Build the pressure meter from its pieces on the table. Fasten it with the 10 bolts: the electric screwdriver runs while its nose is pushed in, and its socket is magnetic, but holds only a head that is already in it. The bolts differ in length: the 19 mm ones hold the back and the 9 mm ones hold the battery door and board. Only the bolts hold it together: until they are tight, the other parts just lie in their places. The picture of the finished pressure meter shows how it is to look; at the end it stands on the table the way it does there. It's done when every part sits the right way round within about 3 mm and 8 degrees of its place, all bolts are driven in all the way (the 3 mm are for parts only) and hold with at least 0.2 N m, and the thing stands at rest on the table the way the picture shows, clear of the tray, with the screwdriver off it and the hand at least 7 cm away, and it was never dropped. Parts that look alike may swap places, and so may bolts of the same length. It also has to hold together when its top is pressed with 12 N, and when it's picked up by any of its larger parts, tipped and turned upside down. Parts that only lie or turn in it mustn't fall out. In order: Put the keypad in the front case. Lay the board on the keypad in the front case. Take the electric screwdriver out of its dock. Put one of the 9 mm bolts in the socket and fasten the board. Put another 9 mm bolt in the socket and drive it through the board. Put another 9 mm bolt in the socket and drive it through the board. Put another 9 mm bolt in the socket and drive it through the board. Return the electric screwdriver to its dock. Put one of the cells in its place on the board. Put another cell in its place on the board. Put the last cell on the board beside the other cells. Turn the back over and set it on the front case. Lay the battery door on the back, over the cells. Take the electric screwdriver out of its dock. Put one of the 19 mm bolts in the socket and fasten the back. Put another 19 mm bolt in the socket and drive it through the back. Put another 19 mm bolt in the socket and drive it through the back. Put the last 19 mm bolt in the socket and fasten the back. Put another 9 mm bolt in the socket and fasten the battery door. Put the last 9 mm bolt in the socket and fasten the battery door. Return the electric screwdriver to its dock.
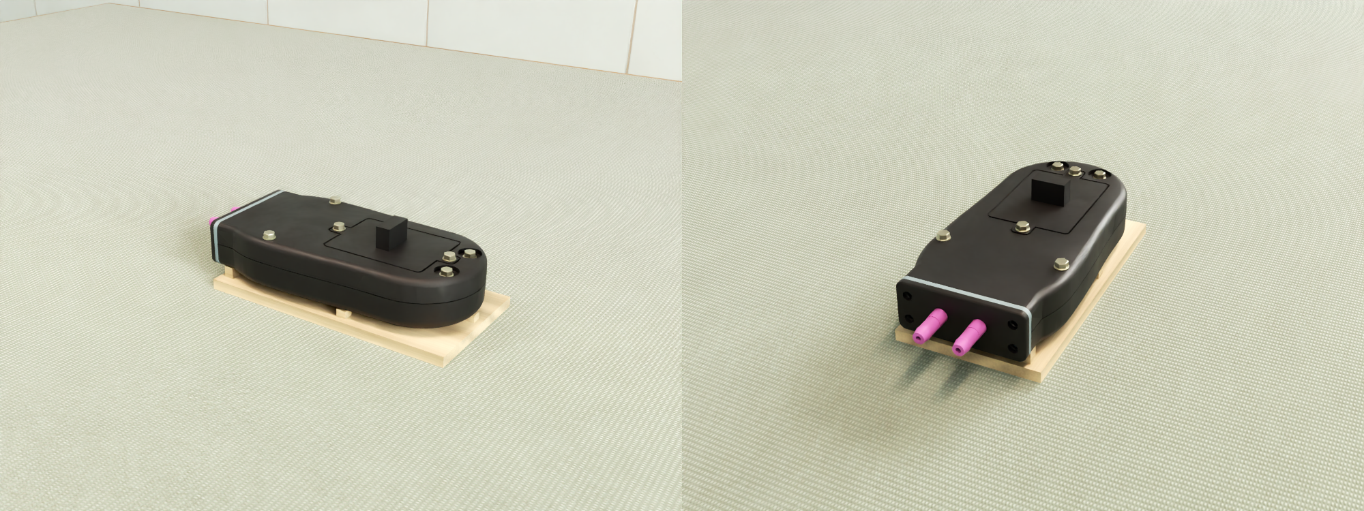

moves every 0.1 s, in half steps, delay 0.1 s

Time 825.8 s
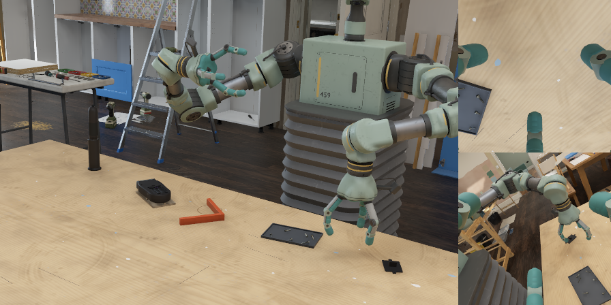C517 R504569650581500441471587459110t500437646i555532647m445532646e469610740 L578653587500600500549500413095t500556646i548472646m452472646e647577595

hold
hold
hold
hold
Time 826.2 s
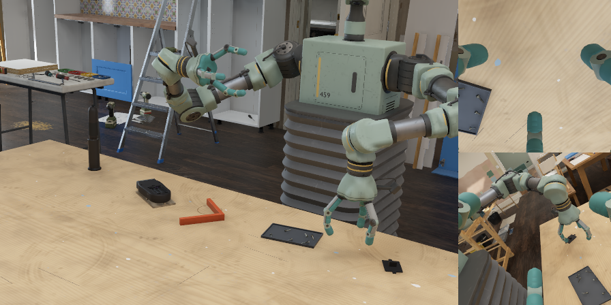C517 R504569650581500441471587460110t500437646i555532647m445532646e469610740 L579653587500600500549500413095t500556646i548472646m452472646e647577595

hold
hold
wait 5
Lt500504501i503498501m497498501
Lt500511502i510494502m490494502
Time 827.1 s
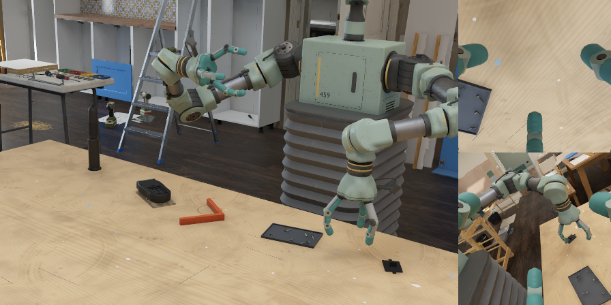C517 R504569650581500441471587460110t500437646i555532647m445532646e469610740 L578653587500600500549500413097t500557647i549471647m451472647e647577595

Lt500520501i517490501m483490501
Lt500521499i518490499m482490499
Lt500512499m488493498
Lt500507499
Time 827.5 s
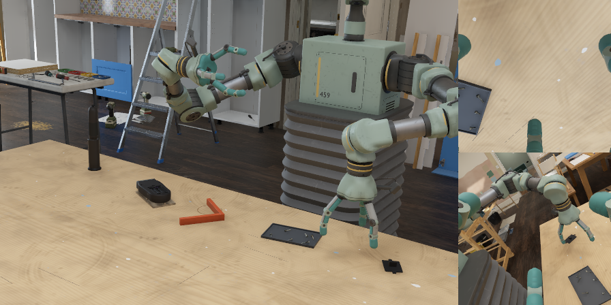C517 R504569650581500441471587460110t500437646i555532647m445532646e469610740 L578653587500600500549500413142t500580647i569460647m431461647e647577595

hold
Lt500501500m499499500
hold
Lt500499500
